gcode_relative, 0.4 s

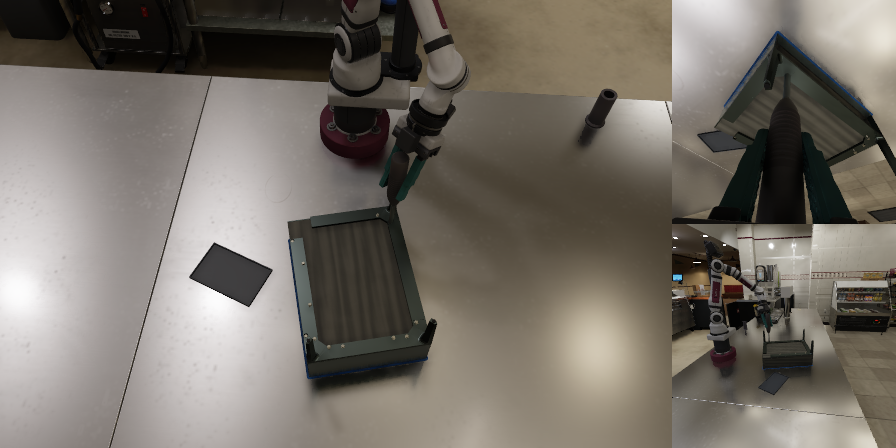R 320 89 214, 31 -29 -91, 67 74 0, 32. Camera 981 36 1108, -54 -5 -84, -8 100 0

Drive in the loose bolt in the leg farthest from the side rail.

G91 G1 X0.0 Y0.0 Z-1.2 A0.0 B0.0 C0.0 S0.4
